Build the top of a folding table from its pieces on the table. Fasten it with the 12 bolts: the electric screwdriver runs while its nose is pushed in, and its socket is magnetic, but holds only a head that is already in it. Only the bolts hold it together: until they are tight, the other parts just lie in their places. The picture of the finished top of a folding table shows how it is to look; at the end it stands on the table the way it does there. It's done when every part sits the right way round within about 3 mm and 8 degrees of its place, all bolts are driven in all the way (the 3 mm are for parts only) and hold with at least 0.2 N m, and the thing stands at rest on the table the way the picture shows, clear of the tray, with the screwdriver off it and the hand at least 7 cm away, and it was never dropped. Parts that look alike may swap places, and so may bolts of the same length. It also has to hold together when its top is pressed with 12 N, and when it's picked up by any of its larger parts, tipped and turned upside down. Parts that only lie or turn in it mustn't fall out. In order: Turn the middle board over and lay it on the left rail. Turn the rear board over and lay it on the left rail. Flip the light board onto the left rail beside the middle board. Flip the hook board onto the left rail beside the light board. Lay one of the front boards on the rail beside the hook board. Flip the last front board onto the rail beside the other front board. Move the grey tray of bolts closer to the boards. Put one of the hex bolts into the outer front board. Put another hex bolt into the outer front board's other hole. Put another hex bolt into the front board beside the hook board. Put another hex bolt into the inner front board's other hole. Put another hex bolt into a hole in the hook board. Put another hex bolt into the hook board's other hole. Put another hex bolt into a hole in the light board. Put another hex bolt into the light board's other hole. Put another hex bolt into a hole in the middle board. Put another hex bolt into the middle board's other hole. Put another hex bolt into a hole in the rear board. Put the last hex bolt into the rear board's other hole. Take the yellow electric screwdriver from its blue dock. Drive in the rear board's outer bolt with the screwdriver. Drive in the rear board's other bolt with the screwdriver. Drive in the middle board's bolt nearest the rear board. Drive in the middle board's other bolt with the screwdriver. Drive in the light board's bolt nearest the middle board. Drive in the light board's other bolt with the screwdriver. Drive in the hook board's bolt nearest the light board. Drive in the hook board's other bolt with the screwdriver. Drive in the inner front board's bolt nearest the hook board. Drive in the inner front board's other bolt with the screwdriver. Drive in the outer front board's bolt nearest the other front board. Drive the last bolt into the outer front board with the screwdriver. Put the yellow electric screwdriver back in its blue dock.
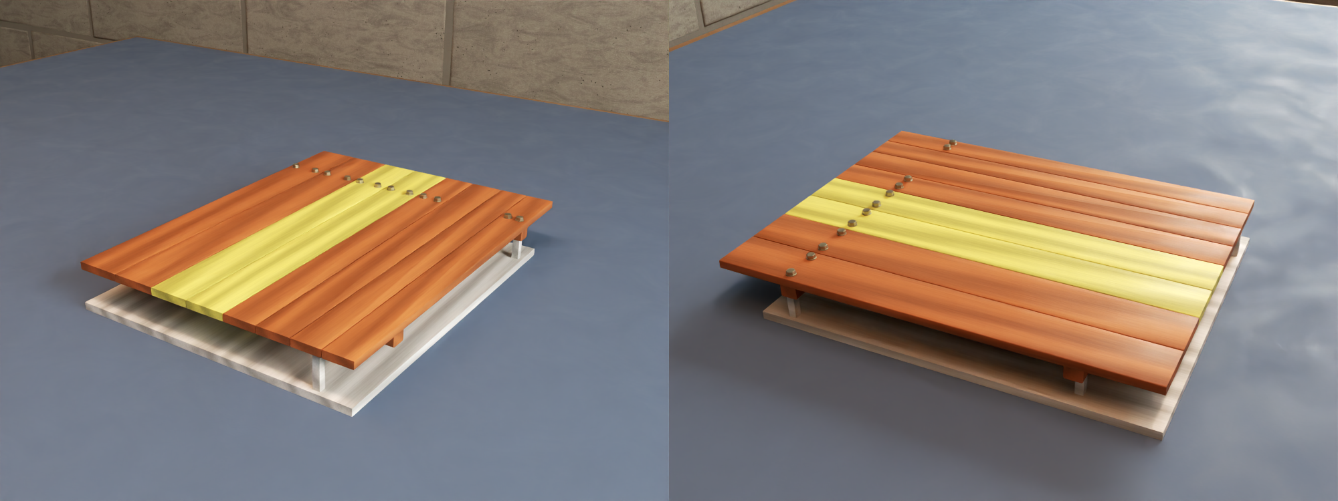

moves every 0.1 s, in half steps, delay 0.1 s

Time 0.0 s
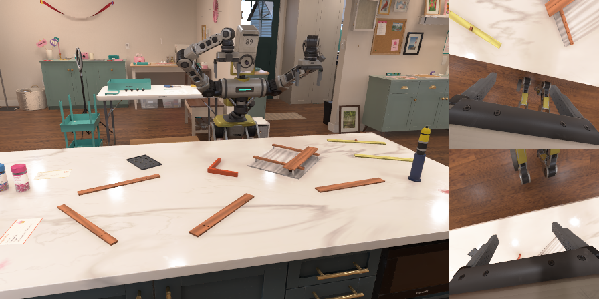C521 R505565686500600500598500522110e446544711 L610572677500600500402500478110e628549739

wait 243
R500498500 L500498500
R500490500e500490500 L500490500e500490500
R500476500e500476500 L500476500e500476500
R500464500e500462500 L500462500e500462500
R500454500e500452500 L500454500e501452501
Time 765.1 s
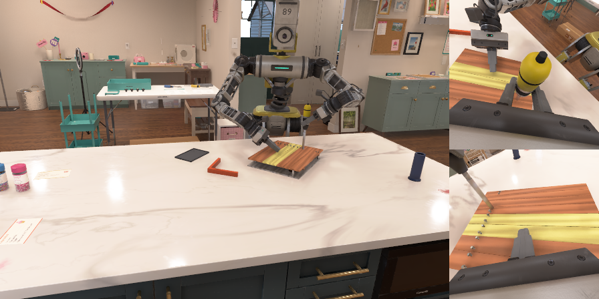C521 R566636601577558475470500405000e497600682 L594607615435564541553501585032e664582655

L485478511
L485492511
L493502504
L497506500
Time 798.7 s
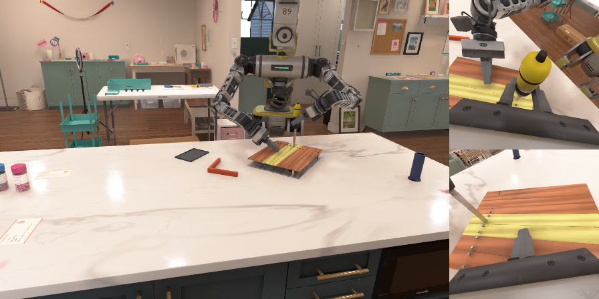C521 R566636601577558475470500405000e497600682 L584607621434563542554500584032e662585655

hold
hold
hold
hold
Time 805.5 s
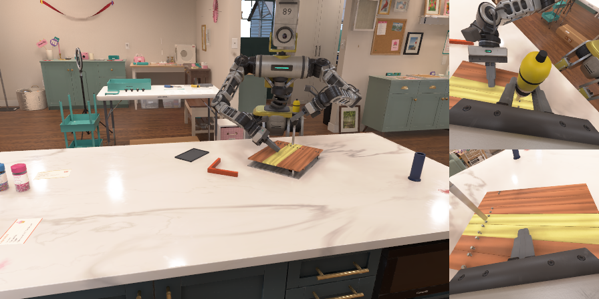C521 R566636601577558475470500405000e497600682 L582602619435563542554500584032e660582653

hold
L498500504
L495500510
L495504515
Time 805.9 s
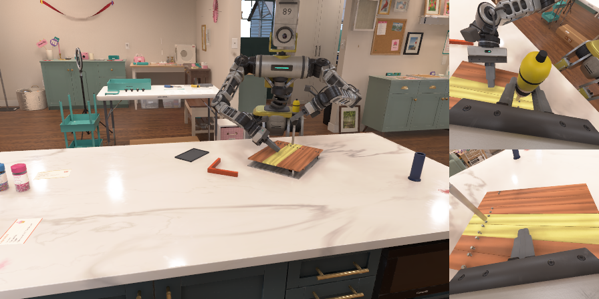C521 R566636601577558475470500405000e497600682 L582603620435563541554500584032e660582654

L493506519
L495508515
L498508507
L500508500
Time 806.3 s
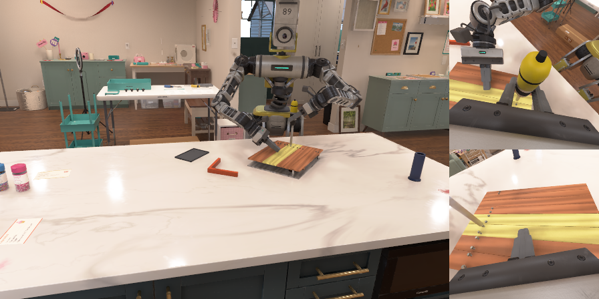C521 R566636601577558475470500405000e497600682 L581604623435563541554500584032e662584655

L501506499
L501506499
L501506499
L501506499
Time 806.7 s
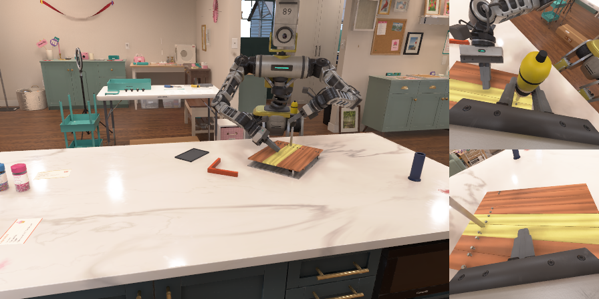C521 R566636601577558475470500405000e497600682 L581605623435563542554500584032e662584655

L503510500
L503512500500500500500
L503514500
L500514500
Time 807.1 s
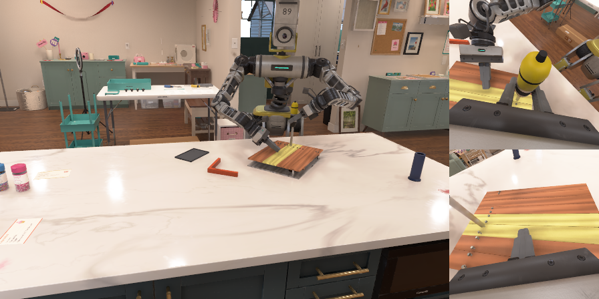C521 R566636601577558475470500405000e497600682 L581606623434563542554501584032e662585655

hold
hold
hold
L500510500
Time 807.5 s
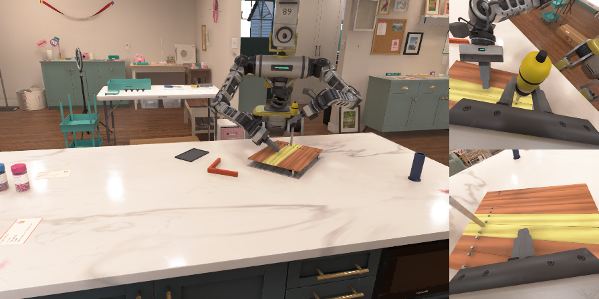C521 R566636601577558475470500405000e497600682 L581606623434563541554501584032e662585655

hold
hold
hold
hold
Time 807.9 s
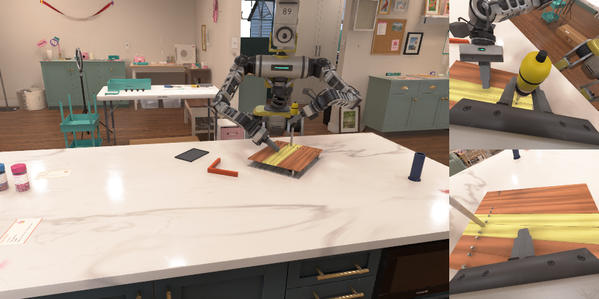C521 R566636601577558475470500405000e497600682 L581606623434563542554500584032e662585655

L500512500
L500514500
hold
L500514500
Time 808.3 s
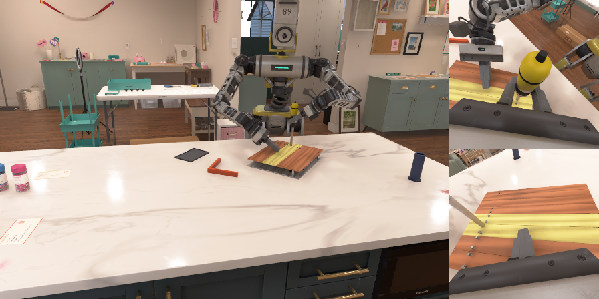C521 R566636601577558475470500405000e497600682 L581607623434563542554500584032e662585655

hold
hold
hold
L499514501
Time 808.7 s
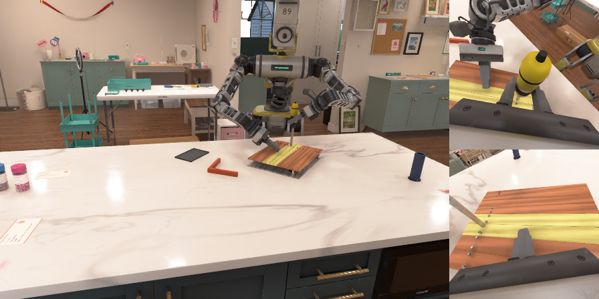C521 R566636601577558475470500405000e497600682 L581607623434563542554500584032e662585655

hold
hold
L500514500
hold
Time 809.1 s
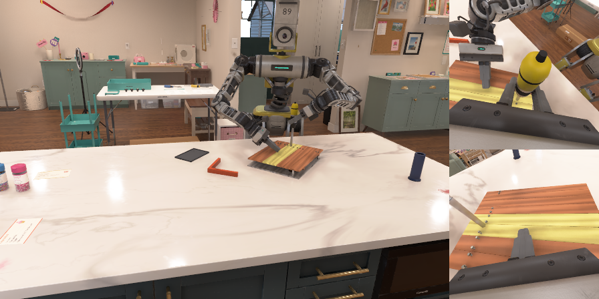C521 R566636601577558475470500405000e497600682 L581607623434563542554500584032e662585655

hold
hold
L500514500
hold
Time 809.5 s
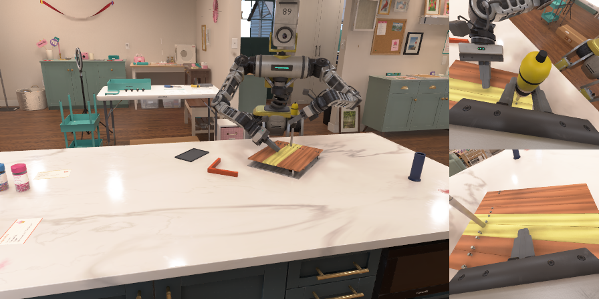C521 R566636601577558475470500405000e497600682 L581607623434563542554500584032e662585655

hold
L500514500
hold
L500514500
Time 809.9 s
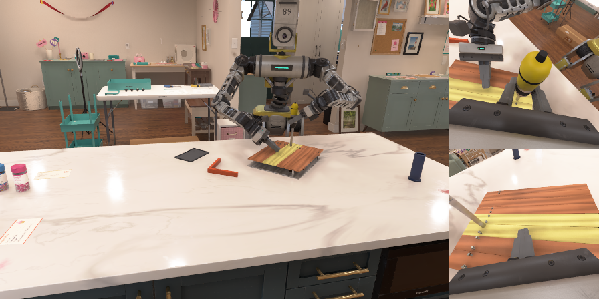C521 R566636601577558475470500405000e497600682 L581607623434563542554500584032e662585655

hold
L500514500
hold
L500514500
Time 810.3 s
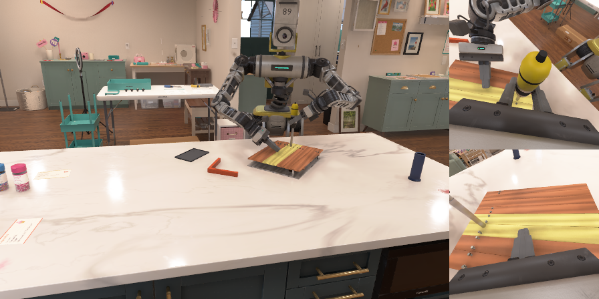C521 R566636601577558475470500405000e497600682 L581607623434562542554500584032e662585655

hold
L500514500
hold
hold
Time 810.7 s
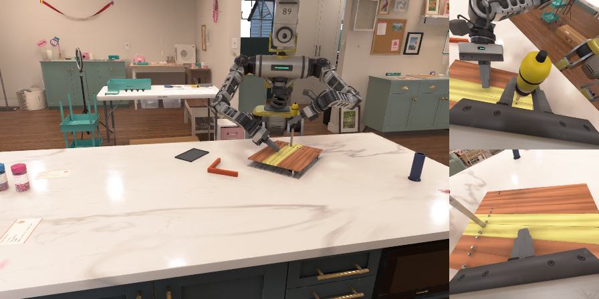C521 R566636601577558475470500405000e497600682 L581607623434562542554500584032e662585656

hold
hold
hold
hold
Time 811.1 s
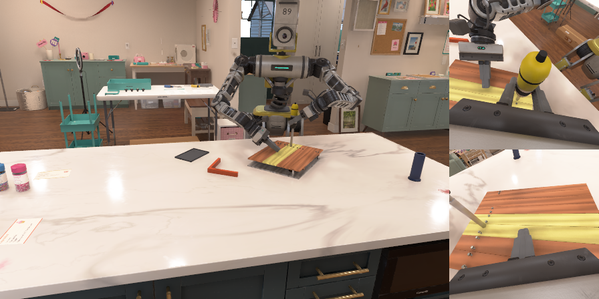C521 R566636601577558475470500405000e497600682 L581607623434562541553500585032e662585656

hold
hold
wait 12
L500508500
L501502501
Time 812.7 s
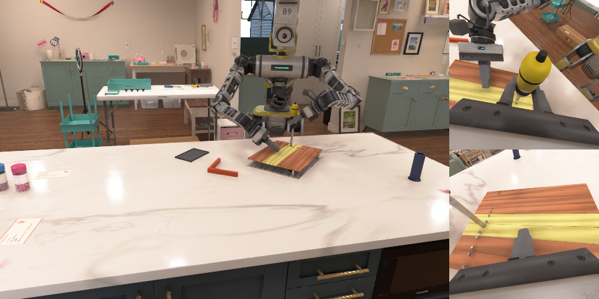C521 R566636601577558475470500405000e497600682 L581607623434563542554500584032e662585656

L501492501
L499484501
L491482505
L485480513
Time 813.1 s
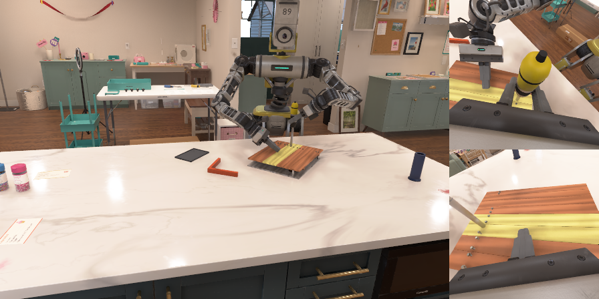C521 R566636601577558475470500405000e497600682 L581605624435563542554500584032e662584655

L484492515
L485500511
L490504507
L496506501
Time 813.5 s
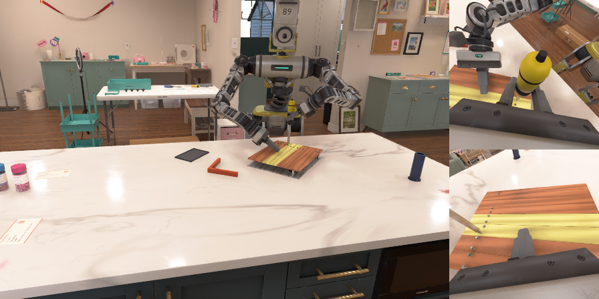C521 R566636601577558475470500405000e497600682 L577604626435563542554500584032e661585655

L500506500
L501508499
L499506499
L499504499
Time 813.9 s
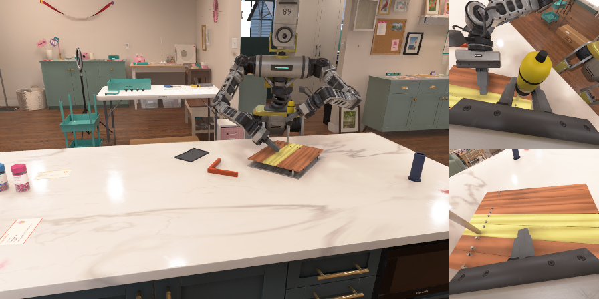C521 R566636601577558475470500405000e497600682 L577605626434563541554501584032e661585655

L499506499
L500510500
L500514500
L499516499
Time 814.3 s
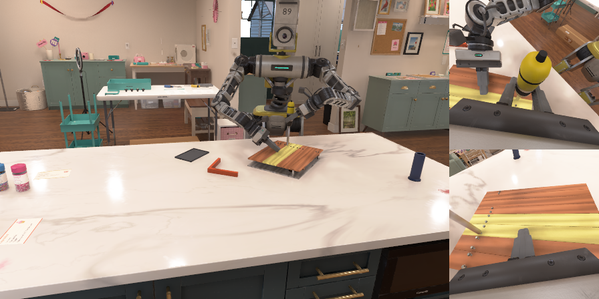C521 R566636601577558475470500405000e497600682 L577606626434563541554500584032e661585655

L499514499
hold
hold
hold
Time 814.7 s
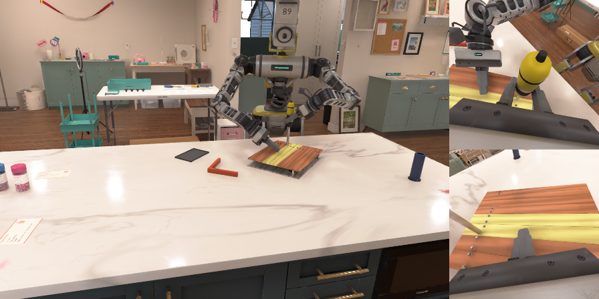C521 R566636601577558475470500405000e497600682 L577606626434563542554500584032e661585655

hold
hold
hold
hold
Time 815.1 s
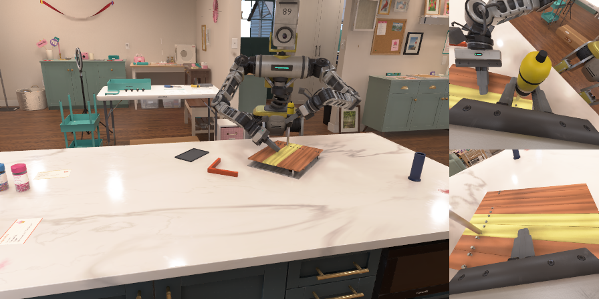C521 R566636601577558475470500405000e497600682 L577606626434563542554500584032e661585655

L500512500
L500516500
hold
hold
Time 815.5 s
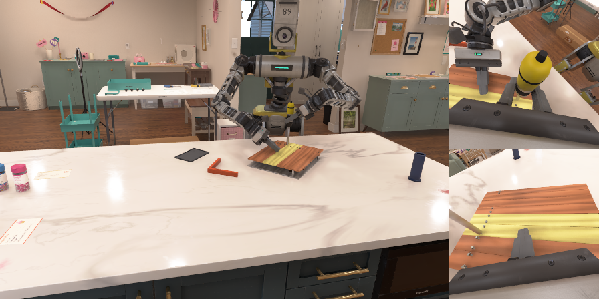C521 R566636601577558475470500405000e497600682 L577607626434563542554500584032e661585655

hold
L499516501
hold
hold
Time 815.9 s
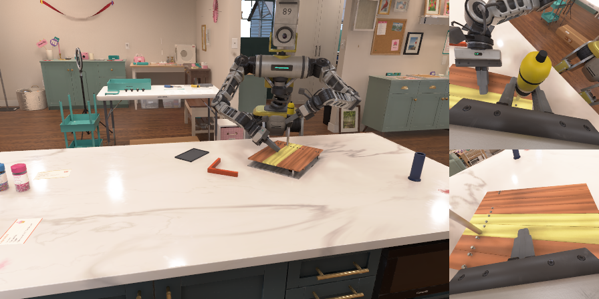C521 R566636601577558475470500405000e497600682 L577607626434563542554500584032e661586655

hold
hold
hold
hold
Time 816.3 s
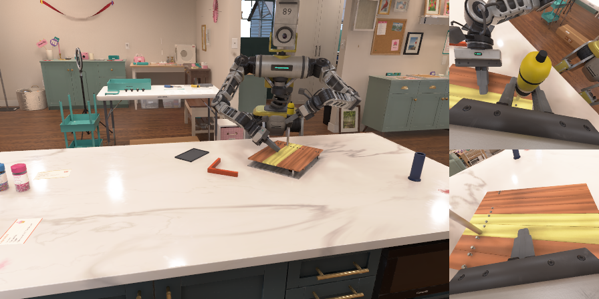C521 R566636601577558475470500405000e497600682 L577607626434563542554500584032e661586655

hold
hold
L500516500
hold
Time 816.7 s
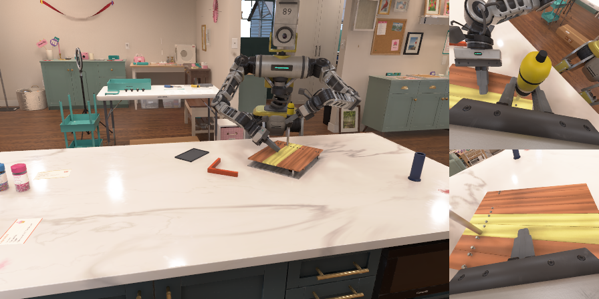C521 R566636601577558475470500405000e497600682 L577607626434563542554500584032e661586655

hold
hold
hold
L499516499
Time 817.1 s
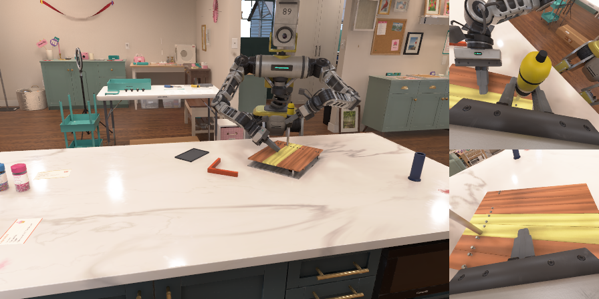C521 R566636601577558475470500405000e497600682 L577607626434563542554500584032e661586655

hold
hold
hold
hold
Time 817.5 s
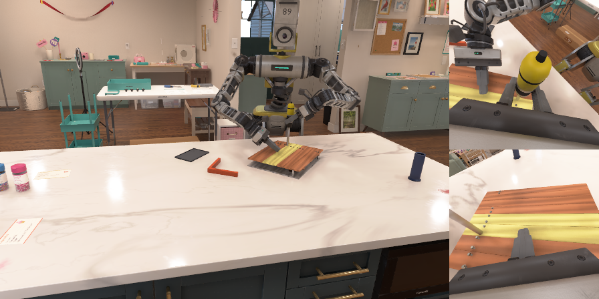C521 R566636601577558475470500405000e497600682 L577607626434563542554500584032e661586655

hold
hold
hold
hold
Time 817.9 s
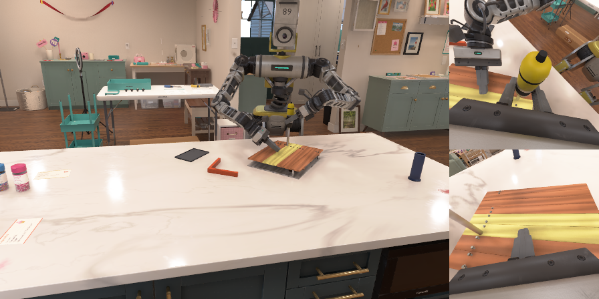C521 R566636601577558475470500405000e497600682 L577607626434563542554500584032e661586655

L499514501
hold
hold
L500514500
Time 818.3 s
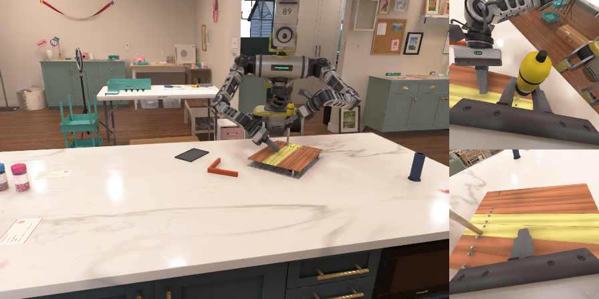C521 R566636601577558475470500405000e497600682 L577608626434563541553500585032e661586655

hold
hold
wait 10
L500510500
L500504500
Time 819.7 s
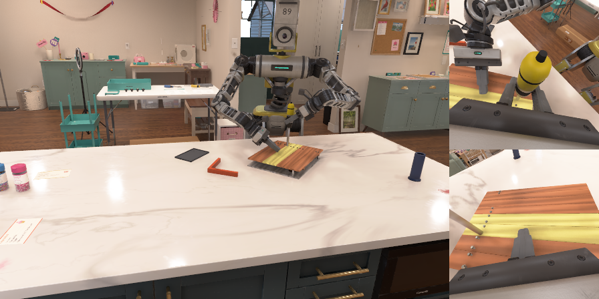C521 R566636601577558475470500405000e497600682 L577607626434563542554500584032e661586655

L499494501
L497482503e497500500
L493482507
L485480511
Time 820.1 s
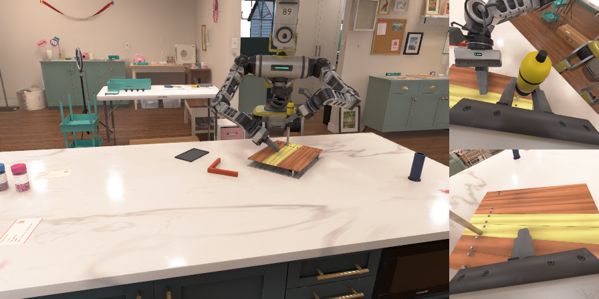C521 R566636601577558475470500405000e497600682 L577606626435563541554500584032e661586655

L487494509
L493502504
L499508501
L500510500
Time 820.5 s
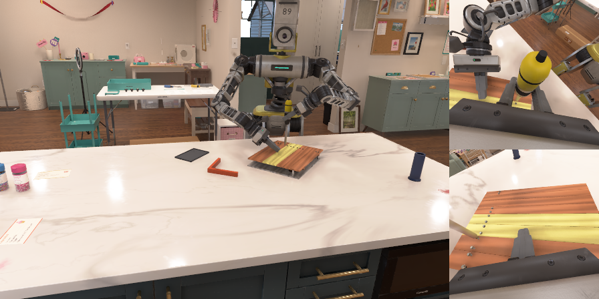C521 R566636601577558475470500405000e497600682 L575604628435563542554500584032e660586655

L500508500
L499506499
L500506500
L500510500
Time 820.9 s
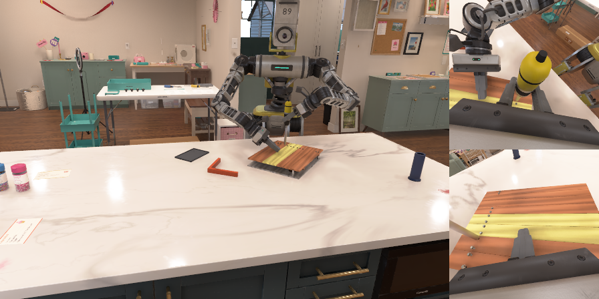C521 R566636601577558475470500405000e497600682 L574605628434563542554500584032e660586655

L500514500
L500516500
L499516499
hold
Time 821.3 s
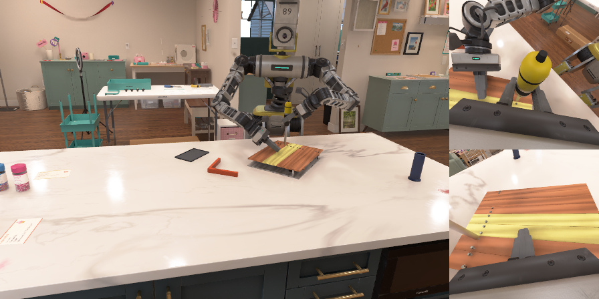C521 R566636601577558475470500405000e497600682 L574606628434563542554501584032e659587656

hold
hold
hold
hold
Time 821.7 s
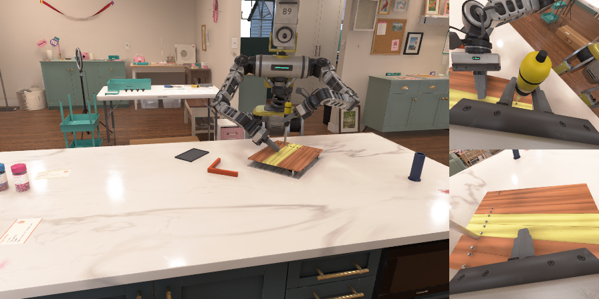C521 R566636601577558475470500405000e497600682 L574606628434563542554500584032e659587655

hold
hold
L500514500
L500516500
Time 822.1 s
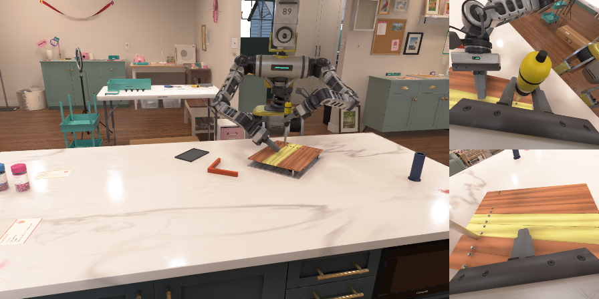C521 R566636601577558475470500405000e497600682 L574607628434563542554500584032e659587655

hold
hold
hold
hold
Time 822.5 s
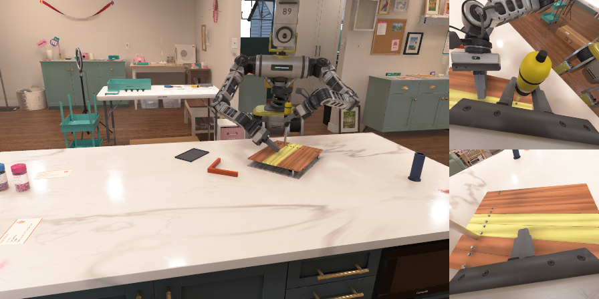C521 R566636601577558475470500405000e497600682 L574607628434563542554500584032e659587656

hold
L499516501
hold
hold
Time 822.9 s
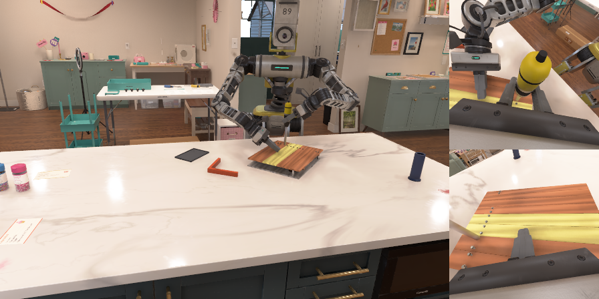C521 R566636601577558475470500405000e497600682 L574607628434563542554500584032e659587656

hold
hold
hold
hold
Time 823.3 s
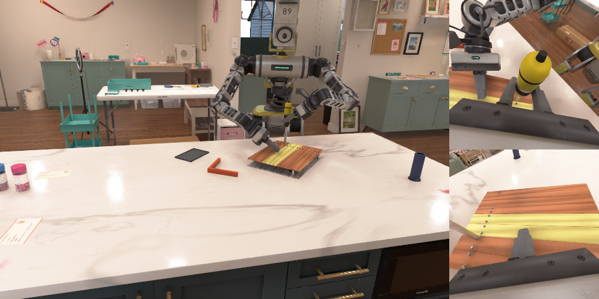C521 R566636601577558475470500405000e497600682 L574607628434563542554500584032e659587656

hold
L499514499
hold
L500516500
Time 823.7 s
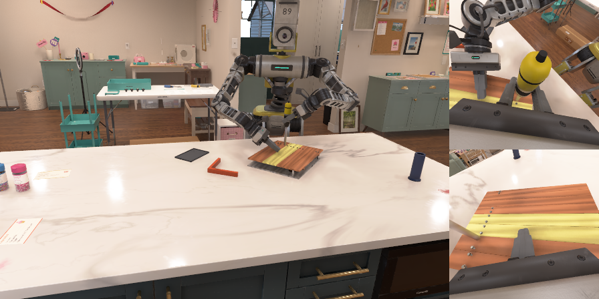C521 R566636601577558475470500405000e497600682 L574607628434563542554500584032e659587656

hold
hold
hold
hold
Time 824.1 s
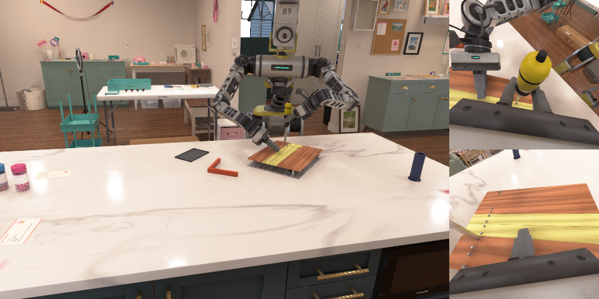C521 R566636601577558475470500405000e497600682 L574607628434563542554500584032e659587656

hold
hold
hold
hold
